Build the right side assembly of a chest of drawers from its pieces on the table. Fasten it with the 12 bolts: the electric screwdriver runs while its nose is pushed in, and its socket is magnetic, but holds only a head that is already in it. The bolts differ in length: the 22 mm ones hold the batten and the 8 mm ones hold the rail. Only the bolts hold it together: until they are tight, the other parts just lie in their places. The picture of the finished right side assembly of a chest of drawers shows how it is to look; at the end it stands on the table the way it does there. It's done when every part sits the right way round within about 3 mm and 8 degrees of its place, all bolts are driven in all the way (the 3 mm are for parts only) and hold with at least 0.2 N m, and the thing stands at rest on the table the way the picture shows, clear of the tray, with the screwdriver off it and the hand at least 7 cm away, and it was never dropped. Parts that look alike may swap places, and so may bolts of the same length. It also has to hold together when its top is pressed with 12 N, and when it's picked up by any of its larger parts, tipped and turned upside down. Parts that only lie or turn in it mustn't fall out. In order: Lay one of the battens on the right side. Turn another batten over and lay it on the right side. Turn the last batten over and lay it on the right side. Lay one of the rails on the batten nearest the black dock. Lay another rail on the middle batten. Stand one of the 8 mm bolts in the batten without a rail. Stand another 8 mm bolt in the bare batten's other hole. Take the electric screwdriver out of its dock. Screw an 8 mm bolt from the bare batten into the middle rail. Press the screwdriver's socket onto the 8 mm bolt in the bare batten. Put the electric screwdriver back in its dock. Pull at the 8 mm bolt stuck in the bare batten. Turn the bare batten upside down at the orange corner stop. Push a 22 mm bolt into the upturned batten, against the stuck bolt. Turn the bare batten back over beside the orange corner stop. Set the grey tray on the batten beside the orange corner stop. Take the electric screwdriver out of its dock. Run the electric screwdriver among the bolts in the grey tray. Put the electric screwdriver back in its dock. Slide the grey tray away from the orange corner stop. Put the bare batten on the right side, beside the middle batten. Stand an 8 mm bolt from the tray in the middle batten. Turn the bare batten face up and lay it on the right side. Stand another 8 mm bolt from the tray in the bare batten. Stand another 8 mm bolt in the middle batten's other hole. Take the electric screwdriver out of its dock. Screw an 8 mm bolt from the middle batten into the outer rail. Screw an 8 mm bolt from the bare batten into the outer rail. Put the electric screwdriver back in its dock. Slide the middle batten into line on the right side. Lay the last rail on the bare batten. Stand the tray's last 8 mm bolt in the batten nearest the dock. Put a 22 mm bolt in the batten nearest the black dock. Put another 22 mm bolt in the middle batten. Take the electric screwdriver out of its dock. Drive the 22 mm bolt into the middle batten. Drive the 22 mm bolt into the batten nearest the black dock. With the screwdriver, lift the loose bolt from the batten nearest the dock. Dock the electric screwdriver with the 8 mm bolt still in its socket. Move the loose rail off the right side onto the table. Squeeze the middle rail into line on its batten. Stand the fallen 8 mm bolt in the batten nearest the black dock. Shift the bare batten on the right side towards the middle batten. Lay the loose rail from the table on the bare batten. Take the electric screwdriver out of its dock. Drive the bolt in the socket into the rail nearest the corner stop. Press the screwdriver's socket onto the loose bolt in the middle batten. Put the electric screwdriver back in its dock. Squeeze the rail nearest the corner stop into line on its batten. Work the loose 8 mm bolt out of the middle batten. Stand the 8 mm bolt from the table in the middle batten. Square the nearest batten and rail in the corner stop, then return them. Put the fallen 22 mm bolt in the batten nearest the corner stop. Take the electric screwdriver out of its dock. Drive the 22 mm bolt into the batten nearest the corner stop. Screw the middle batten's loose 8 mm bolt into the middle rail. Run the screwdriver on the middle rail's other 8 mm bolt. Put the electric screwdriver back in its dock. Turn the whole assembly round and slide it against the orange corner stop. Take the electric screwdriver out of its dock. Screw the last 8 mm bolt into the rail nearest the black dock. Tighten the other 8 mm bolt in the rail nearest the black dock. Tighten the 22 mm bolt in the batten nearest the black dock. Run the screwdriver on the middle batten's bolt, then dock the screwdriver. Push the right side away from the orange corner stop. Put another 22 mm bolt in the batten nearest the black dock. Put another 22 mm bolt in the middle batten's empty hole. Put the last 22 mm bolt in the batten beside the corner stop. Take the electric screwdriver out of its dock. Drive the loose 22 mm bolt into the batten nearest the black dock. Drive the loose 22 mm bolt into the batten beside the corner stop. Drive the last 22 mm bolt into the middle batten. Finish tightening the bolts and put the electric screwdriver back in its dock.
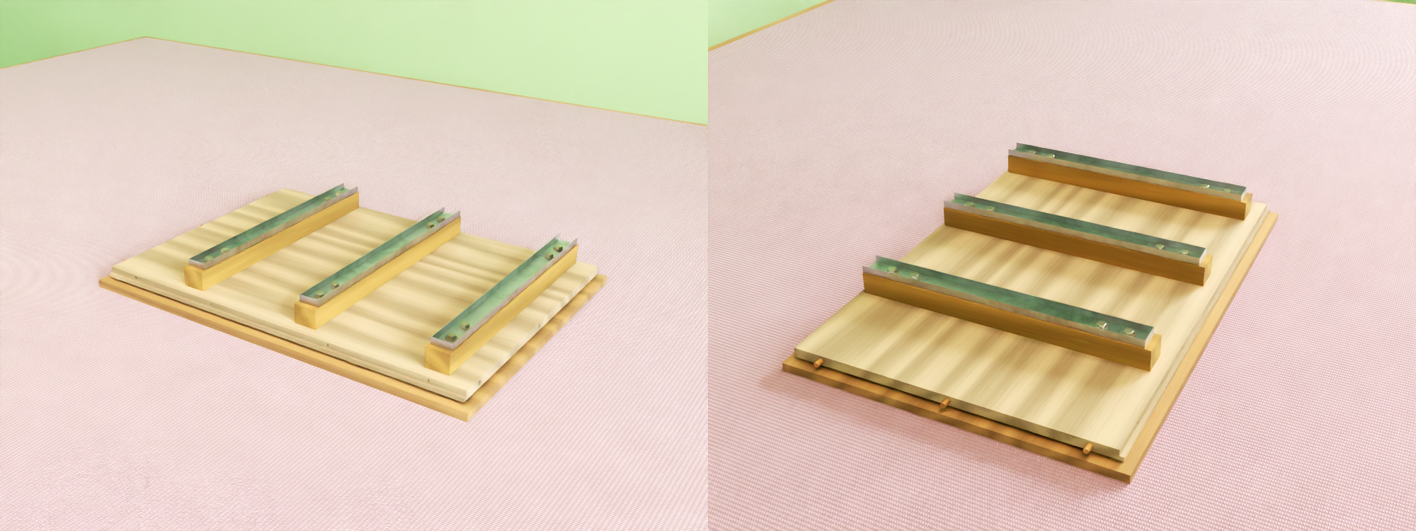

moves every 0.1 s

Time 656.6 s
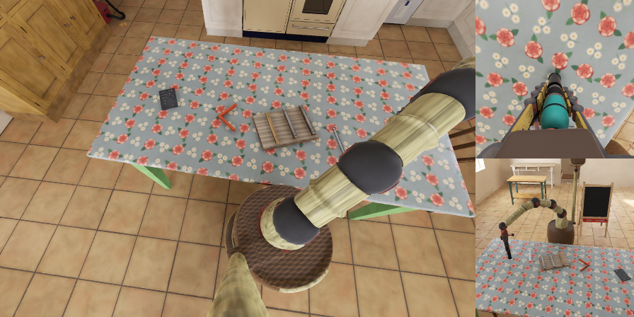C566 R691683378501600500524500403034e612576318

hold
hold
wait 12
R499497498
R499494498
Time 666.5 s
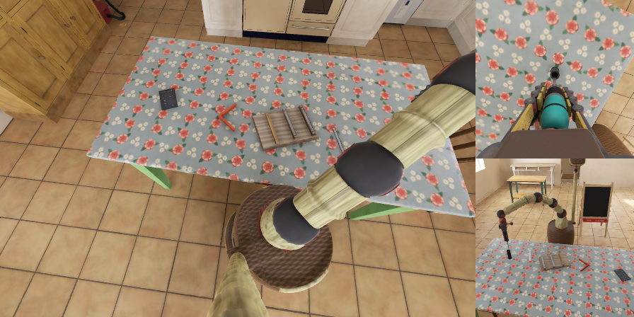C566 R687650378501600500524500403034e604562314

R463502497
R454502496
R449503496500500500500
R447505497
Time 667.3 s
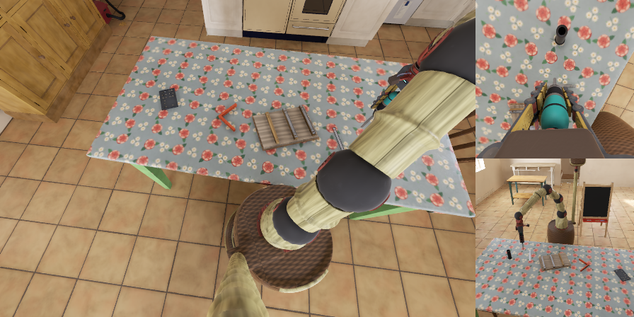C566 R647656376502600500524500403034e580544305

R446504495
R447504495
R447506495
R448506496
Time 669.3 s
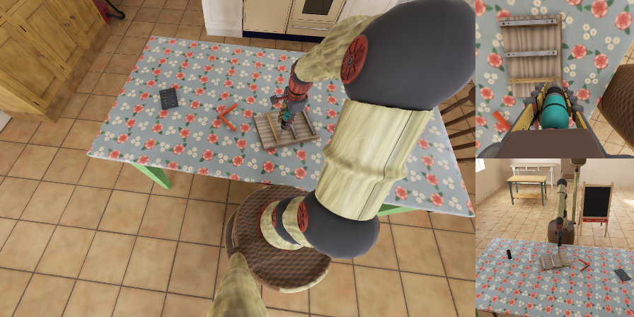C566 R554673370502600500524500403034e544535292

hold
hold
hold
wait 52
R499498499
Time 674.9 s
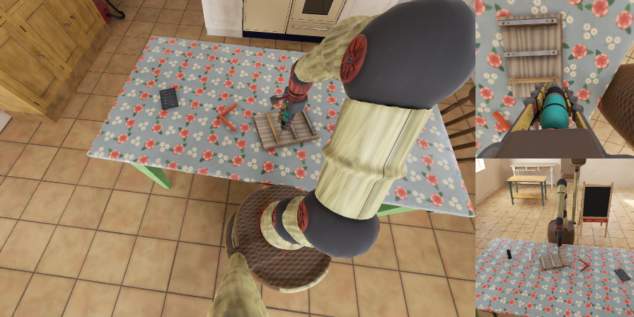C566 R554674370501600500524500403034e544535293

hold
R498499498
R497500498
R497501498
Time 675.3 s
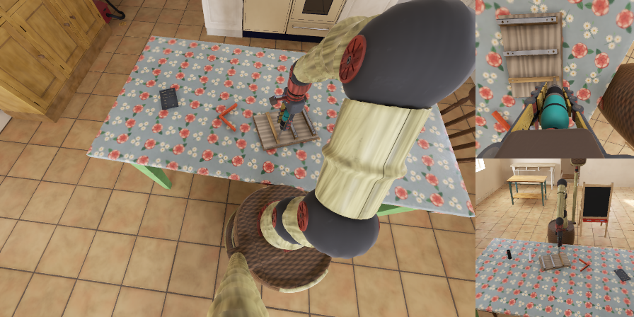C566 R553674370501600500524500403034e544535293

R498501498
R499501498
R500500498
R500500499
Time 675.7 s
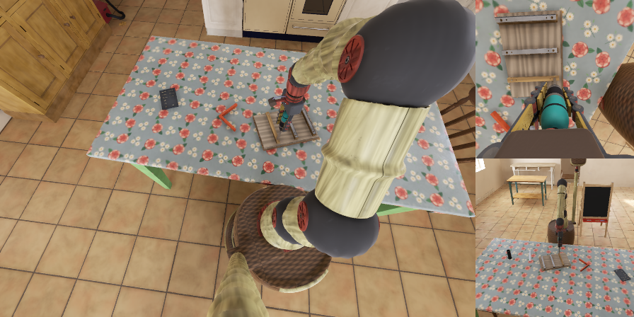C566 R552676370501600500524500403034e544535293

R500500499
R500498499
R500497499
hold
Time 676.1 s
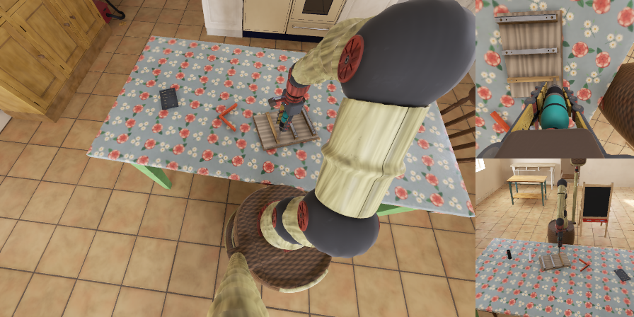C566 R552676370501600500524500403034e544535293

hold
hold
hold
hold
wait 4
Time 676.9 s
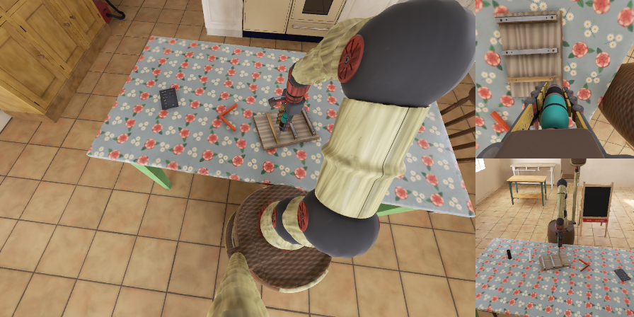C566 R552676370501600500524500403034e544535293

hold
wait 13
R500499499
R500500498
R500502498
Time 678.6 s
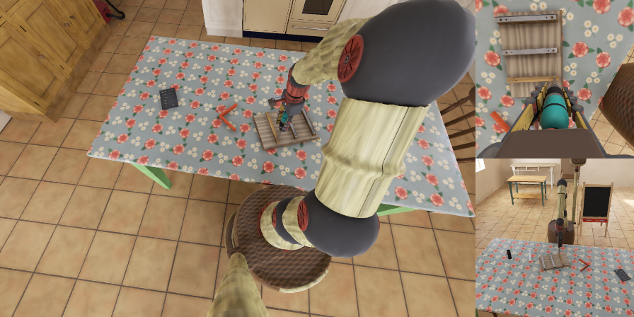C566 R552676370501600500524500403033e544535294

R500502498
R500504498
hold
R500501499
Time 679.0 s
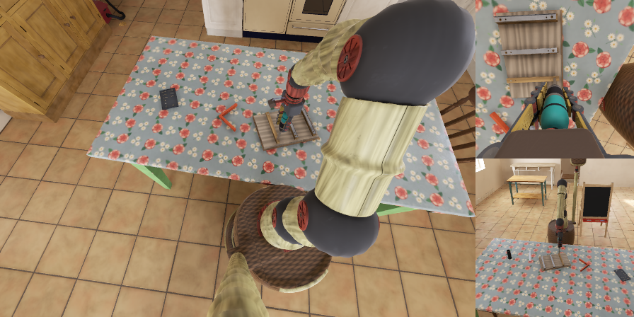C566 R552677370502600501524500403033e544536295

hold
R500502498
hold
hold
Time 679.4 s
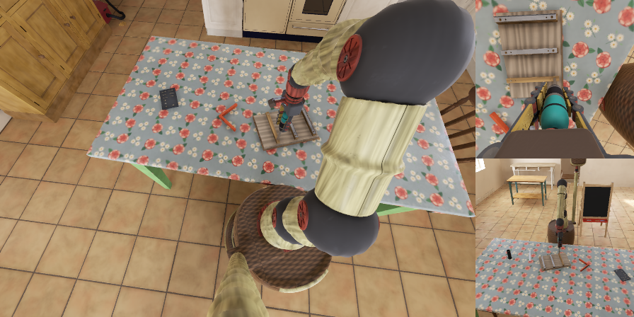C566 R552677370502600500524500403033e544536295

hold
hold
hold
hold
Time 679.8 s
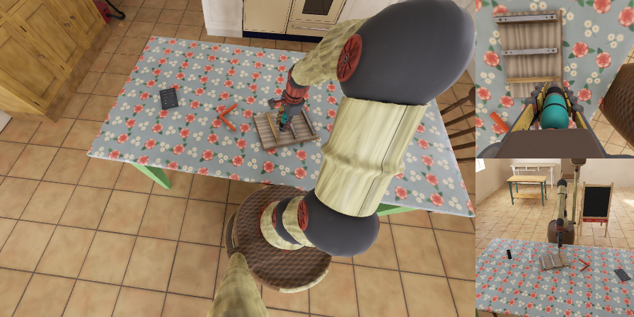C566 R552677370502600501524500403034e544536295

R500502499
R499502499
R499502498
hold
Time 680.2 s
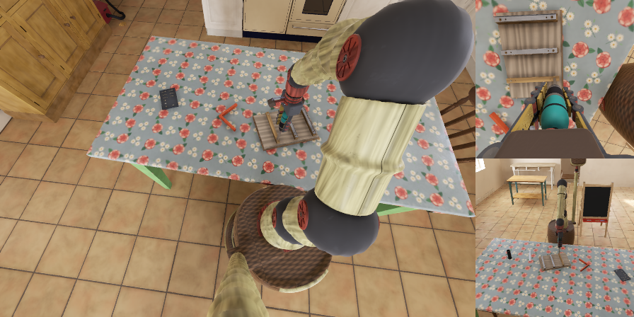C566 R552677370502600500524500403034e544536295

R500502497
hold
hold
R500502499
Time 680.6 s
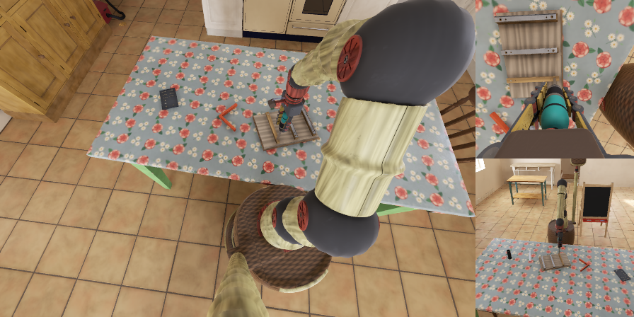C566 R552677370502600501524500403034e544536295

R500503499
hold
R500502498
hold
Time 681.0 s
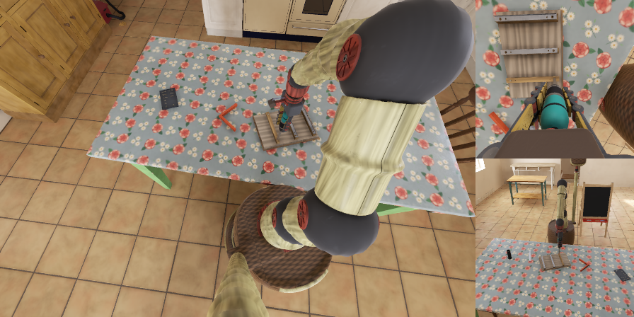C566 R552677370502600500525500403034e544536295

hold
hold
hold
hold
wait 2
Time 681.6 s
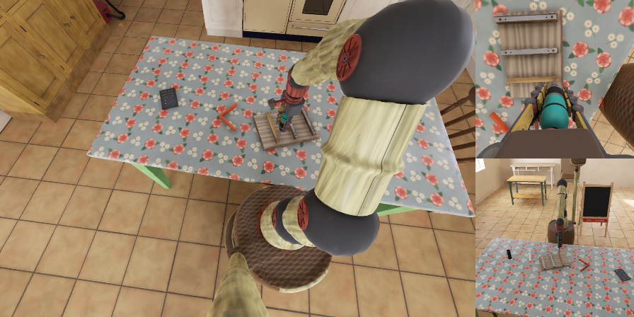C566 R552677370502600500524500403034e544536295

hold
hold
hold
hold
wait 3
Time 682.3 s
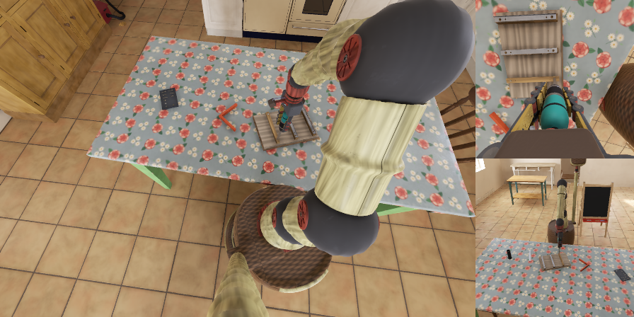C566 R552677370502600500524500403034e544536295

hold
hold
hold
hold
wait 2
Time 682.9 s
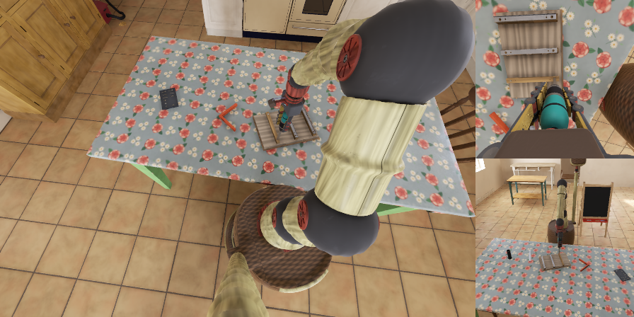C566 R552677370502600500524500403033e544536295

hold
hold
hold
hold
hold
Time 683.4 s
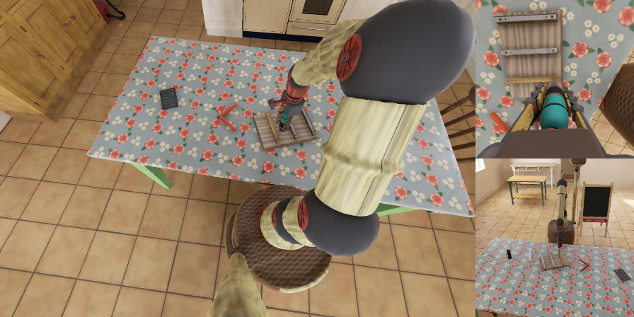C566 R552677370502600500524500403034e544536295

hold
hold
hold
hold
hold
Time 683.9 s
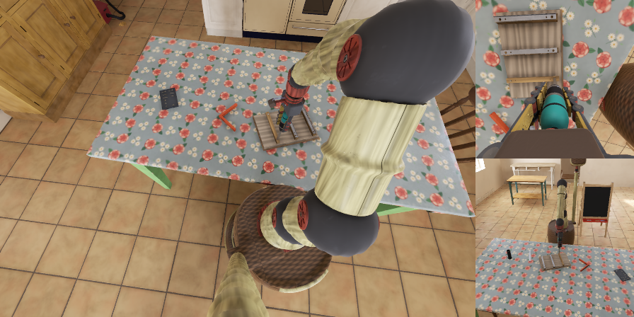C566 R552677370501600500524500403034e544536295

hold
hold
hold
hold
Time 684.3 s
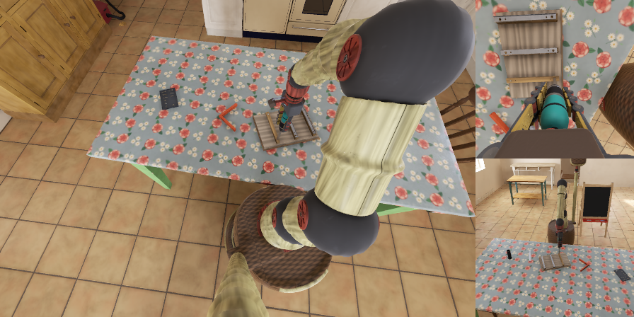C566 R552677370501600500524500403034e544536295

hold
hold
hold
R500502498
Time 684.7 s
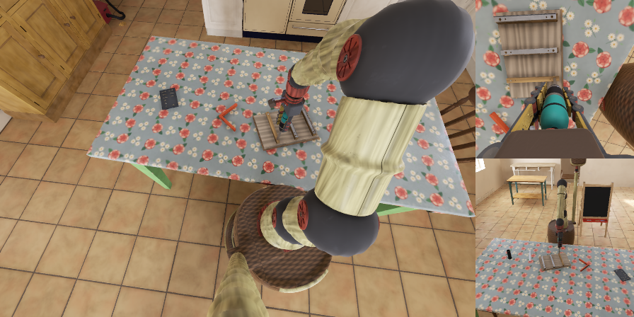C566 R552677370501600500524500403034e544536295

hold
hold
hold
hold
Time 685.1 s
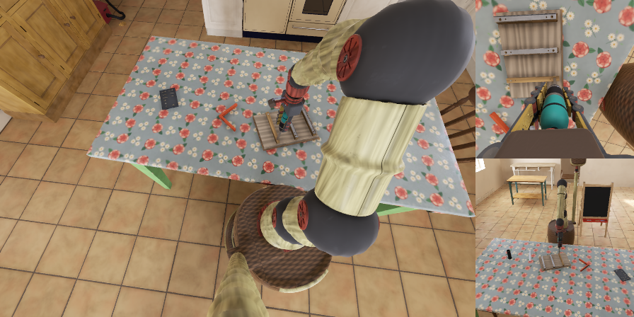C566 R552677370502600500524500403034e544536295

hold
hold
hold
hold
hold
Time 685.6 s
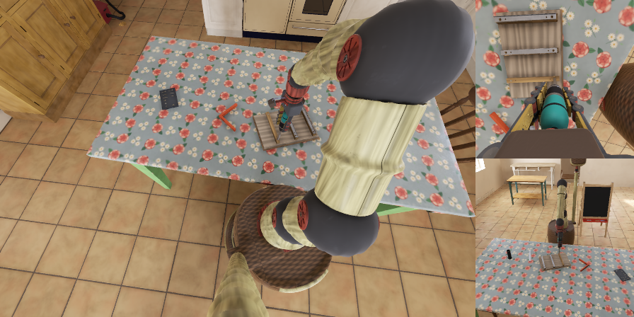C566 R552677370502600500524500403034e544536295

hold
hold
hold
hold
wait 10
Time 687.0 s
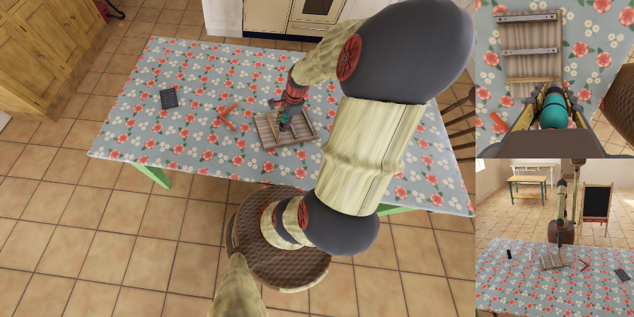C566 R552677370502600501524500403034e544536295

hold
hold
hold
hold
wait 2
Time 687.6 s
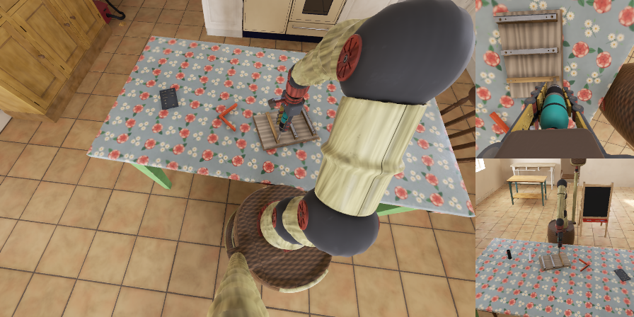C566 R552677370501600501524500403034e544536295

hold
hold
hold
hold
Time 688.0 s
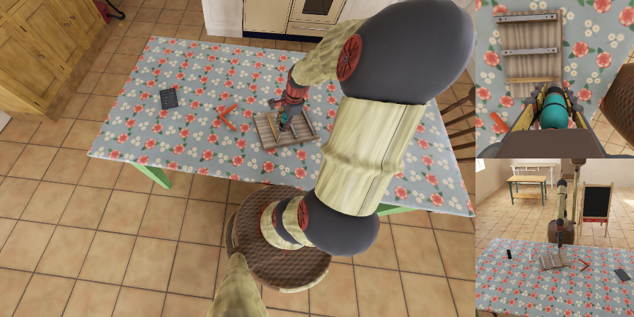C566 R552677370501600500524500403034e544536295

hold
hold
hold
hold
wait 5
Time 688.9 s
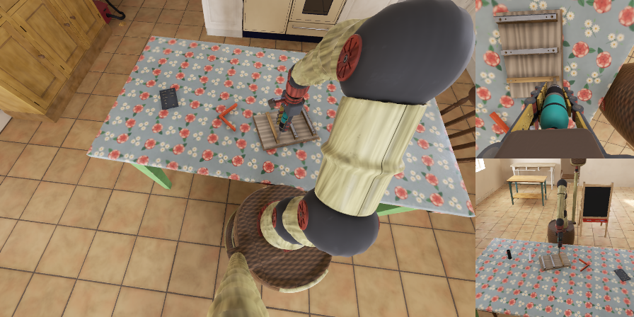C566 R552677370501600501524500403034e544536295

hold
hold
hold
hold
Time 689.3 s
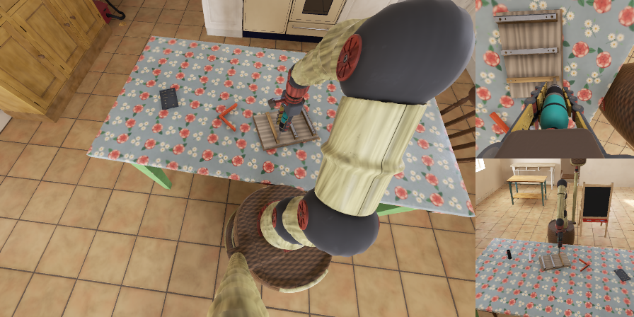C566 R552677370501600500524500403034e544536295

hold
hold
hold
hold
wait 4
